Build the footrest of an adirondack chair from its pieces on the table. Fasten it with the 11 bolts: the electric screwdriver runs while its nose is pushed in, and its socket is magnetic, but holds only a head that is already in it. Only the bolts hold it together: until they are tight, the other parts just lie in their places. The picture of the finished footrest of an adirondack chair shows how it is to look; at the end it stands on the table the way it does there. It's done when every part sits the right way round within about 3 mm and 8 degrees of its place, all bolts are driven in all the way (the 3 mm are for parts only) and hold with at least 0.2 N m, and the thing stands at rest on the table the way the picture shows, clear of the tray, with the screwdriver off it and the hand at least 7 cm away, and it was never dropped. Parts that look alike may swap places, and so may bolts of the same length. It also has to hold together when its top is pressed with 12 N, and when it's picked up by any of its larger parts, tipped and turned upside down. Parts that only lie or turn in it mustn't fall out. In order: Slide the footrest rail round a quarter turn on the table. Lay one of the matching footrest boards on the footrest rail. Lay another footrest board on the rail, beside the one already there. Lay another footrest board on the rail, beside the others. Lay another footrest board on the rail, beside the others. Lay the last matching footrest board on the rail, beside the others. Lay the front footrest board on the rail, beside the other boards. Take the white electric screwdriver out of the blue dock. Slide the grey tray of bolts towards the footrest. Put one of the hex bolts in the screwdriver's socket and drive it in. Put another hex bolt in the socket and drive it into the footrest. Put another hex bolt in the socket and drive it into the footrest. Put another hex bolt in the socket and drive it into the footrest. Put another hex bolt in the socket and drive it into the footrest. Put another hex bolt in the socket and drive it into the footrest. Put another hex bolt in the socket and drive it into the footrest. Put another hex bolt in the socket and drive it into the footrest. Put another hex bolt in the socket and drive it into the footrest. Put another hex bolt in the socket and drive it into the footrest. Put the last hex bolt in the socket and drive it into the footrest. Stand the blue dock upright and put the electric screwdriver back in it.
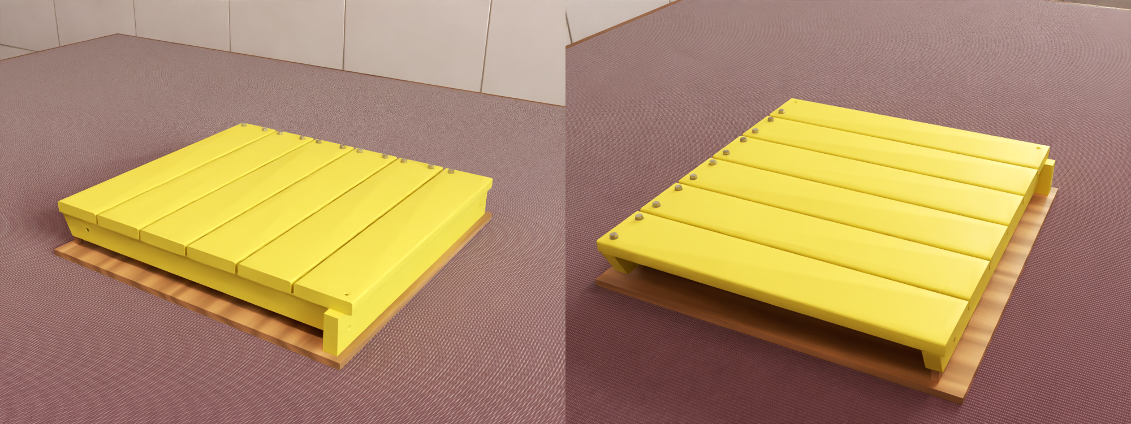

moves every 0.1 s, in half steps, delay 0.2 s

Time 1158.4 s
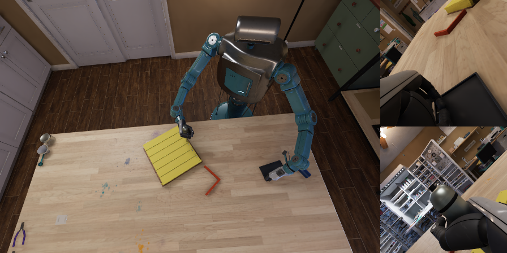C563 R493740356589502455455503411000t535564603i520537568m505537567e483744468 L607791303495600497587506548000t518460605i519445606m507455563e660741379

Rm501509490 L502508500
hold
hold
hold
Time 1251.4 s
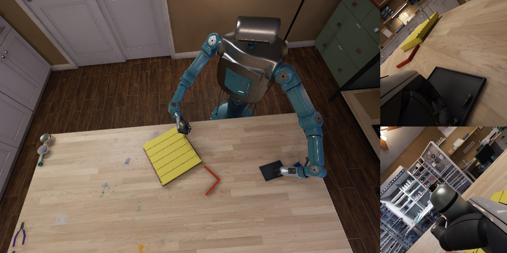C563 R489740363589502454454503411000t535564603i520538568m505537567e481746474 L625791309496600501599504488000t518461605i519445606m507456566e658730370

L500508500t500498500
hold
L500506500
L500502500502500500500
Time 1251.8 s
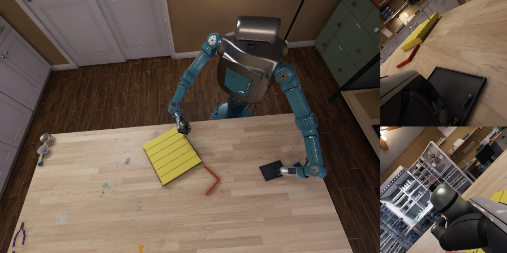C563 R489740363589502454454503411000t535564603i520538568m505537567e481746474 L625791309496600501599505488000t518461605i519445606m507456566e654734370

L500498502
L501494504502498500500i501502499
L499494506502496500500i501503499
L496494511500490500500t500497499m500500499
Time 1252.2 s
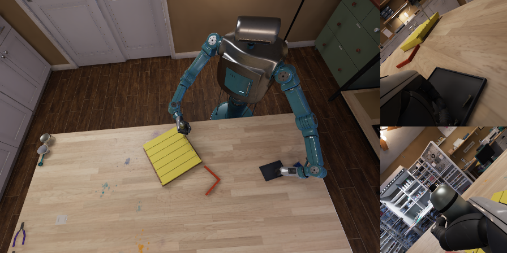C563 R489740363589502454454503411000t535564603i520538568m505537567e481746474 L626790310496600502599504488000t518461605i519445607m507456566e655734371

L493498518500484500500i500504498m500500498
L492500520500480500500t500496498
Rm500510491 L492500520500478500500i500503499m500500498
L489500517500472500500
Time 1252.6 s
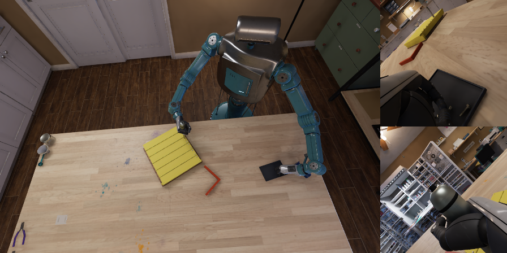C563 R489740363589502454454503411000t535564603i520538568m505537567e481746474 L625790313496600502600504499000t518460605i519446607m507456564e661736377

L486500513500468500500m500499499
L484500512500464500500
L486500509500466500500
L488504509500472500500
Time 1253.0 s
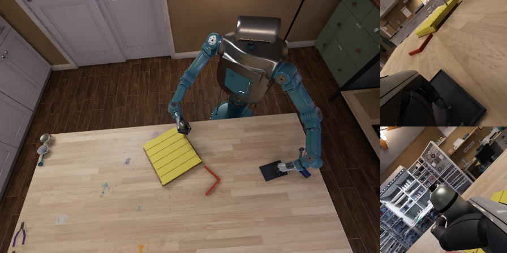C563 R489740363589502454454503411000t535564603i520538568m506537567e481746474 L622789316496600501598504521000t518460605i519447607m507455563e668739385

L489506506500480500500
Rm500509490 L493506504i501503498
hold
L498502498500500502500
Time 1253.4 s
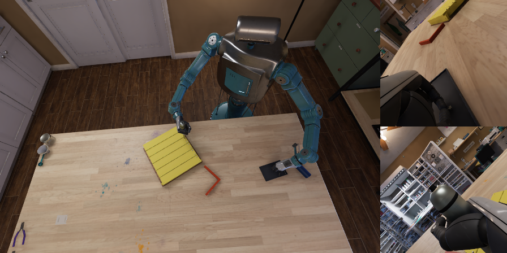C563 R489740363589502454454503411000t535564603i520538568m506537567e481746474 L620790317496600500593504536000t518460605i519447607m507455563e671740389

hold
L500502500500500500500
hold
hold
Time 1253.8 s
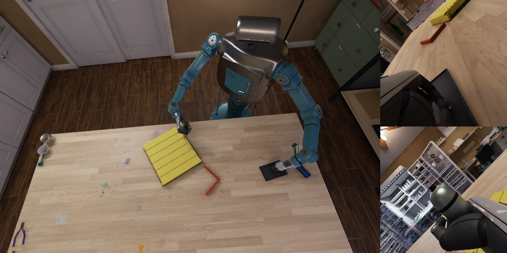C563 R489740363589502454454503411000t535564603i520538568m506537567e481746474 L620790317495600500593504536000t518460605i520447607m507455563e670740389

hold
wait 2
Lt500497499
Rm499509490
hold
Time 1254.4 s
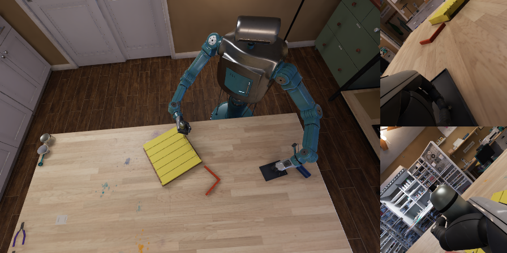C563 R489740363589502454454503411000t535564603i520538568m506537567e481746474 L620790317496600500593504536000t518460605i520447607m507455563e670740389

Li500503499
Lt500499500i500501500
Rm500509490 Lt500501500i500499500
Lt500502500
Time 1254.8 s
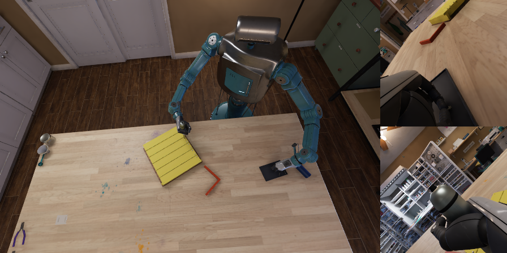C563 R489740363589502454454503411000t535564603i520538568m505537567e481746474 L620790317496600500593504536000t518459606i519446607m507455563e670740389

Lt500503500i500498500
L498500498t500505500i499495500m500501504
Lm500501506
Lt500503501i499496501m499500506
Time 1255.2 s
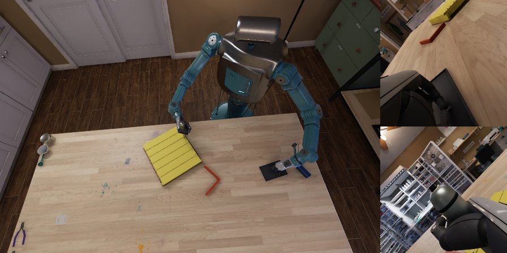C563 R489740363589502454454503411000t535564603i520538568m505537567e481746474 L620790317496600500593504536000t518463606i519444607m507455564e670740389

Lt500502501m499500506
L500494500m500500502
Rm500509490 L500486500m500500502e510488498
L500484500m500500502
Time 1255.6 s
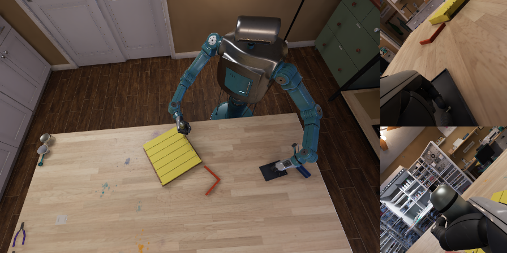C563 R489740363589502454454503411000t535564603i520538568m505537567e481746474 L620789317496600500593504536003t518466606i518440608m506456571e671740389

L500486498
L502482498500496500500m500500502
L503476495500492500500
L509470492498486500500
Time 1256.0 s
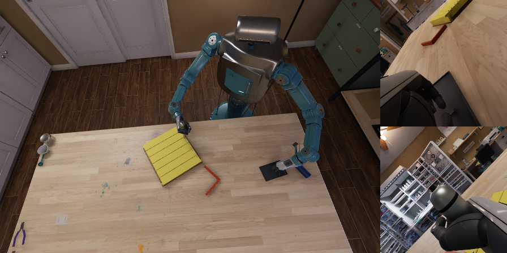C563 R489740363589502454454503411000t535564603i520538568m505537567e481746474 L620786317496600500593504537003t518466606i518440608m506456573e672738389

L512464487498482500500
L514466489498480500500
L512470489498482498500
L510478490498486498500m500501501
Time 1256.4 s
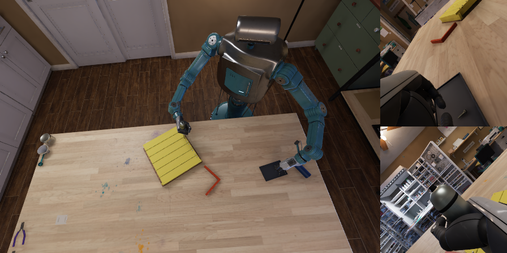C563 R489740363589502454454503411000t535564603i520538568m505537567e481746474 L623779315495600498588505547003t518466606i518440608m506456574e675736390

L507486492500490500500
L503494495
hold
hold
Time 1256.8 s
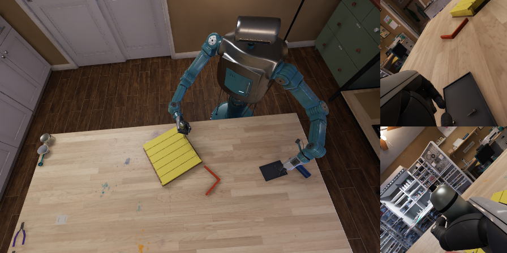C563 R489740363589502454454503411000t535564603i520538568m505537567e481746474 L624775314496600497584505554003t518466606i518440608m506457575e676735391

hold
hold
hold
hold
hold
Rm501509490
hold
hold
hold
hold
Rm499509489
hold
hold
Rm500509490
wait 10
Ri500508490
hold
hold
Ri501508490
hold
hold
hold
hold
Rt500501499
hold
Rm500510491
hold
Ri502508490
hold
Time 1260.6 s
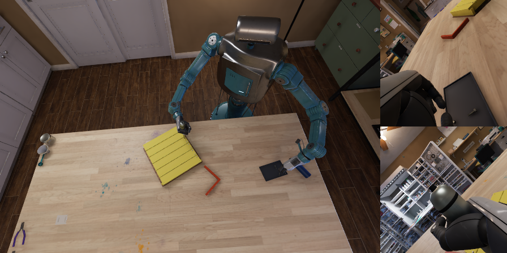C563 R489740363589502454454503411000t535564602i520538568m506537567e481746474 L624775314496600497584505554003t518466606i518440608m506457575e676735391

hold
hold
hold
Ri501508490
Rm499509490
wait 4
Rm500509490
Ri500508490
hold
hold
hold
Rt499502499
hold
hold
Rt499503499i501508490
hold
Rt500502499
Rt500501499
Ri502507490
L496506501
L495512503500504500500
Rm500509489 L491522508500508500500
L488532511500510500500
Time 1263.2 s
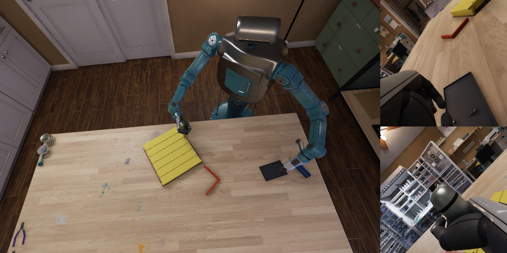C563 R489740363589502454454503411000t535564603i520538568m505537567e481746474 L624776314496600497584505554003t518466606i518440608m506457575e676735391

L486540511500510500500
L486540509500510500500
L489536504
L492528502
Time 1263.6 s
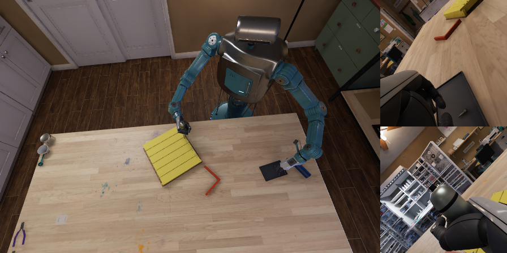C563 R489740363589502454454503411000t535564603i520538568m505537567e481746474 L621784317496600497588505547003t518466606i518440608m506457575e674738392

Ri500508490m500509490 L496520501
L498512498
hold
L500502498
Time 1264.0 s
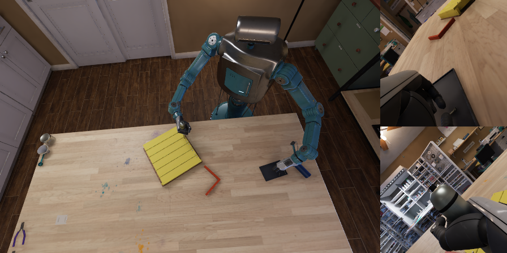C563 R489740363589502454454503411000t535564603i520538568m506537567e481746474 L620788317496600497589505546003t518466606i518440608m506457575e673740392

L500500498500502500500
Rt499502499
hold
Ri501507489 L500502500
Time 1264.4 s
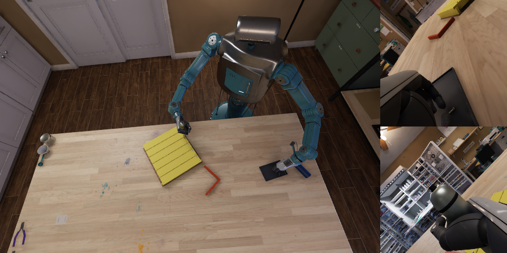C563 R489740363589502454454503411000t535564603i520538568m506537567e481746474 L620788317495600497589505545003t518466606i518440608m506457575e673740391

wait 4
L500504500
L500506500
L500510500
L500512500
L498512500
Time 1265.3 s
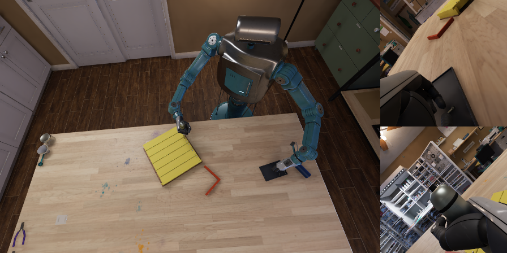C563 R489740363589502454454503411000t535564603i520538568m506537567e481746474 L621790317495600497589505545003t518466606i518440608m506457575e673740392

L498512500
L500516500
Ri502508490 L500520500
L500500500
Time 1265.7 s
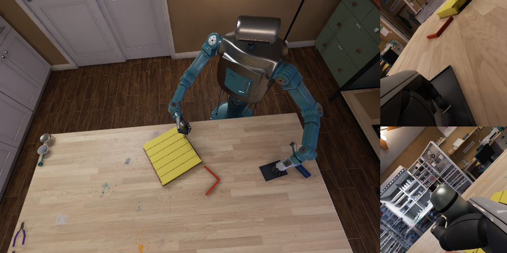C563 R489740363589502454454503411000t535564603i520538568m505537567e481746474 L620791317495600497589506545002t518466606i518440608m506457575e672741392

hold
Rm500510491 Lt500501502
Rt499501499 L498502500t500501501
Ri501508490
